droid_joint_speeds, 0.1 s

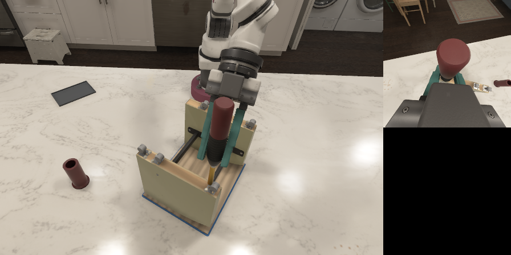R joints -1 21 93 -38 33 33, 557 -49 294, 63 -23 -74, -34 -94 0, 29. Camera 796 -96 610, -69 2 -72, -1 100 4

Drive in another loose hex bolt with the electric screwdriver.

[0.00, 0.02, -0.02, 0.01, 0.01, -0.01, 1.00]
